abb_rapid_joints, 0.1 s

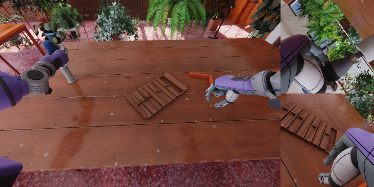R joints 72 61 -36 120 75 -70 0, 483 -197 133, 0 0 -100, 71 71 0, 9, tips 15 30 124, 15 64 125, 7 44 74, -10 40 66. L joints 47 84 -40 106 -37 -44 31, 568 533 187, 57 82 0, -82 57 1, 30, tips 16 -26 124, 21 -71 125, 4 -71 124, -12 -71 122. Torso joints 357. Base. Head 13 50. Camera 182 17 471, 63 14 -77, 22 -97 0
T_ROB_R: MoveAbsJ [71.6,61.4,-35.5,119.6,74.6,-70.1,0.0], vmax, fine, tool0;
T_ROB_R: g_MoveTo 9.1;
T_ROB_R: Set_thumb [15.2,29.7,124.1];
T_ROB_R: Set_index [15.3,63.8,125.5];
T_ROB_R: Set_middle [6.6,43.7,73.9];
T_ROB_R: Set_ring [-9.9,40.5,65.9];
T_ROB_L: MoveAbsJ [47.3,83.9,-40.3,105.5,-36.8,-44.1,31.1], vmax, fine, tool0;
T_ROB_L: g_MoveTo 30.1;
T_ROB_L: Set_thumb [15.9,-26.1,124.0];
T_ROB_L: Set_index [21.0,-71.2,125.3];
T_ROB_L: Set_middle [4.3,-71.2,124.5];
T_ROB_L: Set_ring [-12.2,-71.0,122.1];
Set_torso [356.7];
Set_base [0.0,0.0,0.0];
Set_head [12.9,50.1];

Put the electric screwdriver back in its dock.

T_ROB_R: MoveAbsJ [71.6,61.4,-35.5,119.6,74.6,-70.0,0.0], vmax, fine, tool0;
T_ROB_R: g_MoveTo 8.8;
T_ROB_R: Set_thumb [15.4,30.3,124.1];
T_ROB_R: Set_index [15.2,63.1,125.5];
T_ROB_R: Set_middle [6.6,43.7,73.5];
T_ROB_R: Set_ring [-9.9,40.7,65.9];
T_ROB_L: MoveAbsJ [46.8,82.7,-40.5,104.6,-38.5,-44.3,31.8], vmax, fine, tool0;
T_ROB_L: g_MoveTo 15.0;
T_ROB_L: Set_thumb [15.1,-52.1,115.0];
T_ROB_L: Set_index [20.0,-55.0,121.1];
T_ROB_L: Set_middle [4.6,-63.3,121.7];
T_ROB_L: Set_ring [-12.0,-67.6,121.4];
Set_base [0.1,-0.2,0.0];
Set_head [12.8,50.1];
